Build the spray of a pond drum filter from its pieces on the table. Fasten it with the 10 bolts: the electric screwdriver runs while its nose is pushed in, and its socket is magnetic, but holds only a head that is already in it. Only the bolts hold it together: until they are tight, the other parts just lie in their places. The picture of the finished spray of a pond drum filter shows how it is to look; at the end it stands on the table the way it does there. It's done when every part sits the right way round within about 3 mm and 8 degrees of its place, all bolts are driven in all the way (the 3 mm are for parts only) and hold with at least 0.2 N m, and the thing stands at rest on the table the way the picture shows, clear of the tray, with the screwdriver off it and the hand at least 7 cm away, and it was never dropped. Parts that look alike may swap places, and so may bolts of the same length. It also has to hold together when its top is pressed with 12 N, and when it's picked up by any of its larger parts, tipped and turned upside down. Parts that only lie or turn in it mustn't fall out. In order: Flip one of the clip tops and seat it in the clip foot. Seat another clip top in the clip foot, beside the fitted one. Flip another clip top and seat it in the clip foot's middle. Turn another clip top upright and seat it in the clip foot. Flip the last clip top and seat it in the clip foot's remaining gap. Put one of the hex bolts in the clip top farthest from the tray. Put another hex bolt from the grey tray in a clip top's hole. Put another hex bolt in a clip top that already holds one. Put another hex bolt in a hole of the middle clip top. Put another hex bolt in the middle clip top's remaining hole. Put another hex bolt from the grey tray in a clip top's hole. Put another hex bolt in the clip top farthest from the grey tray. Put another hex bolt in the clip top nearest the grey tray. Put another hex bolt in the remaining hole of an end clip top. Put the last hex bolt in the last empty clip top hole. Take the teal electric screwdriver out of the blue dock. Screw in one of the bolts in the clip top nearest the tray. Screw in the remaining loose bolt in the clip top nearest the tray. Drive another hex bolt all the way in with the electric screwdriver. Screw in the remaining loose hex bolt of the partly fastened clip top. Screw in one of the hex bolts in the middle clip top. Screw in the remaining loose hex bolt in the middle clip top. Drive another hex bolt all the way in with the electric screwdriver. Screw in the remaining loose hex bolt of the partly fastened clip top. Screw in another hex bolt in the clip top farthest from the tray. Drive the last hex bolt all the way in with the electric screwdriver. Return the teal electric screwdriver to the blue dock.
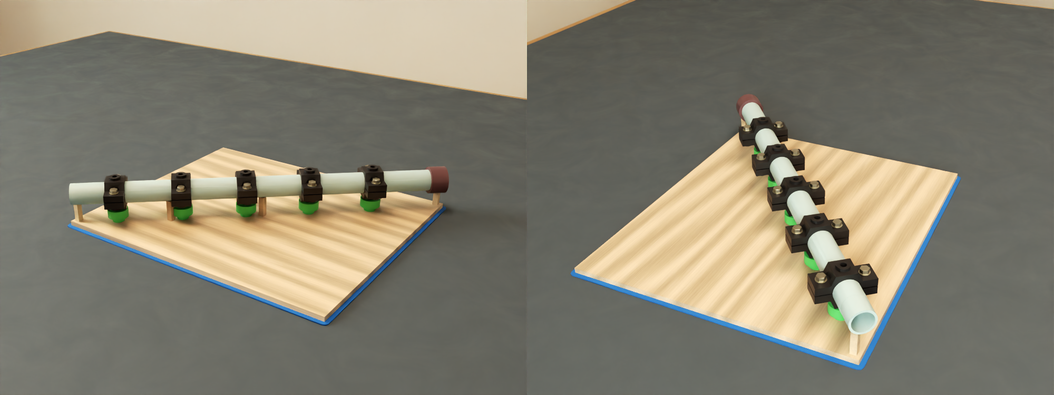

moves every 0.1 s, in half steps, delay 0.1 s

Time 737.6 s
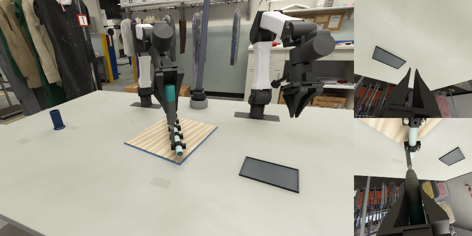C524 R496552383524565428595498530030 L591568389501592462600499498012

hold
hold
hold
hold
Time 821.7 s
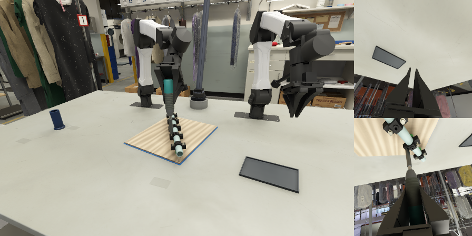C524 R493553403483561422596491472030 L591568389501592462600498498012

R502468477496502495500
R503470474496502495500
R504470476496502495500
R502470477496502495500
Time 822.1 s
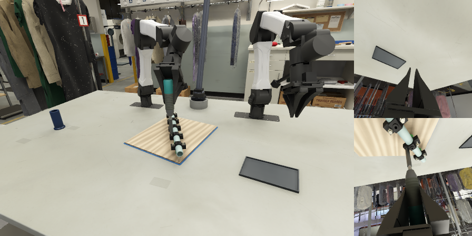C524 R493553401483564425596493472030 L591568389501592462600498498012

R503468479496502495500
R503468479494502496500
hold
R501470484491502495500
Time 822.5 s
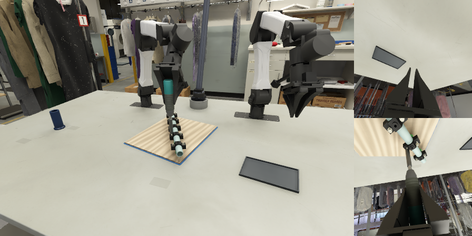C524 R493552400483567428596494472030 L591568389501592462600498498012

hold
hold
hold
hold
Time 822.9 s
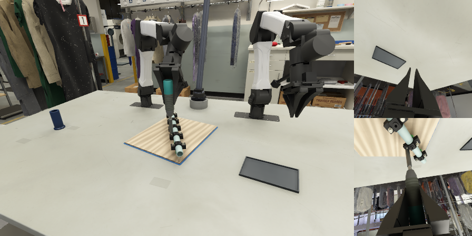C524 R493552400483568429596494472030 L591568389501592462600498498012

hold
hold
hold
hold
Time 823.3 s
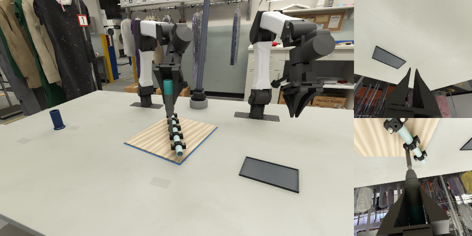C524 R493552400483568429596494472030 L591568389501592462600498498012

hold
hold
hold
hold
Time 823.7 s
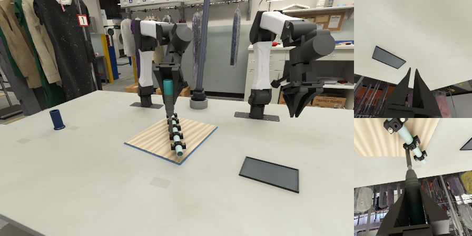C524 R493552400483568429596494472030 L591568389501592462600498498012

hold
hold
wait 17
R501470484
hold
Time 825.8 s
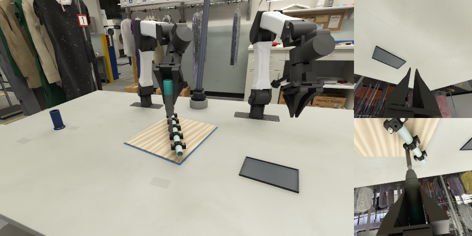C524 R493552400483568429596494472030 L591568389501592462600498498012

R503470483
R503470483
R500472482
hold
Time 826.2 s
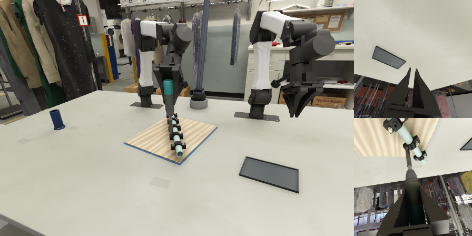C524 R493553400483568429596495472030 L591568389501592462600498498012

R503474483
hold
hold
hold
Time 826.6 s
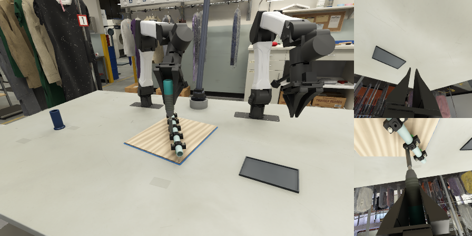C524 R493553400483568429596494472030 L591568389501592462600498498012

R503476483
hold
hold
hold
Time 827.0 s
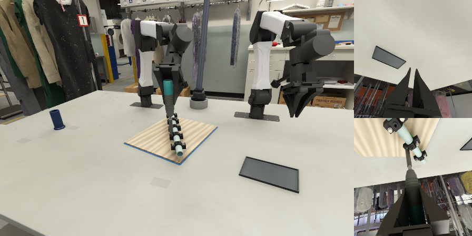C524 R493553400483568429596494472030 L591568389501592462600498498012

hold
hold
hold
hold
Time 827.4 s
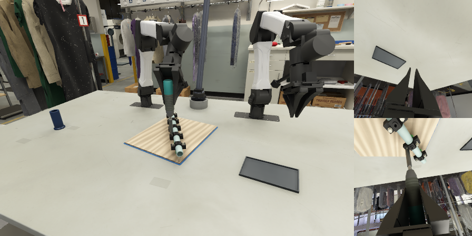C524 R493553400483568429596494472030 L591568389501592462600498498012

hold
hold
hold
hold
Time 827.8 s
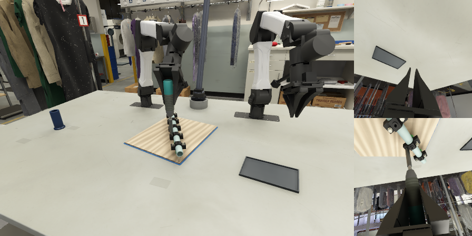C524 R493553400483568429596494472030 L591568389501592462600498498012

hold
hold
hold
hold
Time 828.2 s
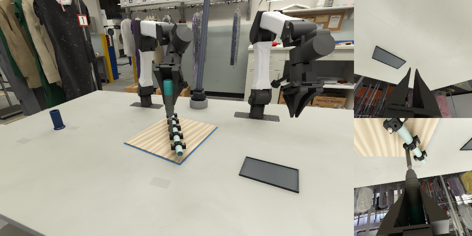C524 R493553400483568429596494472030 L591568389501592462600498498012

hold
hold
hold
hold
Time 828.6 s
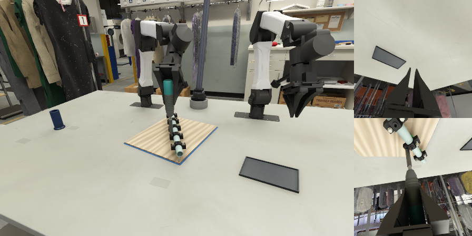C524 R493553400483568429596494472030 L591568389501592462600498498012

hold
hold
hold
hold
hold
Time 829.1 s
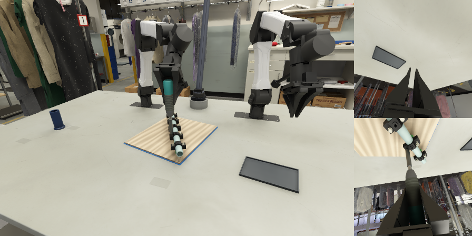C524 R493553400483568429596494472030 L591568389501592462600498498012

hold
hold
hold
hold
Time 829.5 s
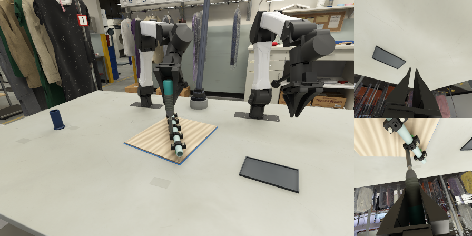C524 R493553400483568429596494472030 L591568389501592462600498498012

hold
R501472484
R501468484
R502464486
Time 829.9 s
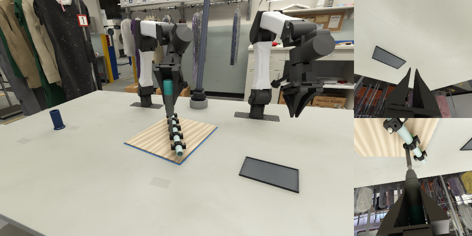C524 R493552400483568429596494472030 L591568389501592462600498498012

R501464484
R500468480
hold
hold
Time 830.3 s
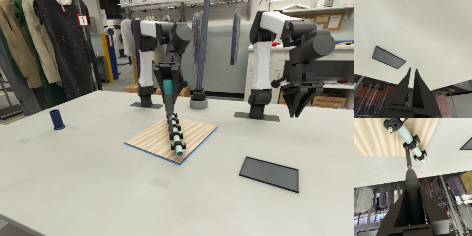C524 R493552400483569429596494472030 L591568389501592462600498498012

R503470483
R503472483
R498474481
R500476480
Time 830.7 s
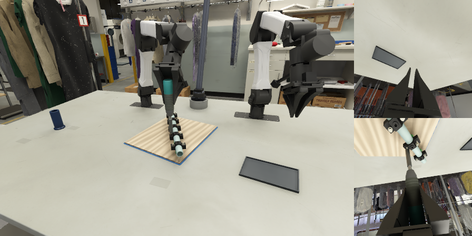C524 R493552400483568429596494472030 L591568389501592462600498498012

hold
R501474484
hold
hold
hold
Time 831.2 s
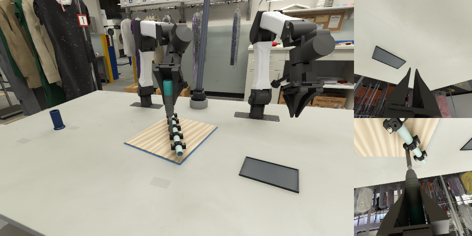C524 R493553399483568429596494472030 L591568389501592462600498498012

hold
hold
hold
hold
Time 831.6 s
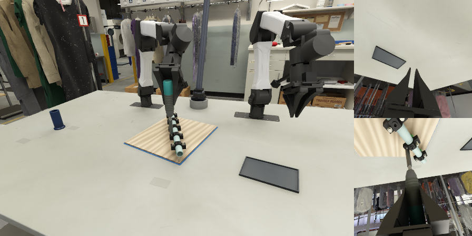C524 R493553399483569429596494472030 L591568389501592462600498498012

hold
hold
hold
hold
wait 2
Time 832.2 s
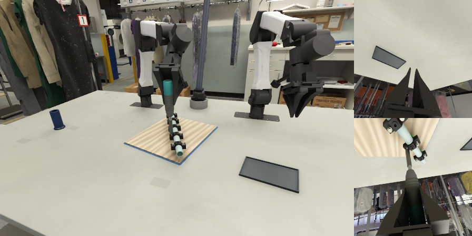C524 R493553399483569429596494472030 L591568389501592462600498498012

hold
hold
hold
hold
hold
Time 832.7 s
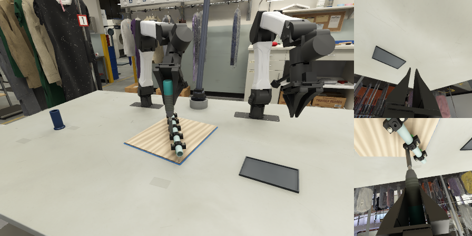C524 R493553399483569429596494472030 L591568389501592462600498498012

hold
hold
hold
hold
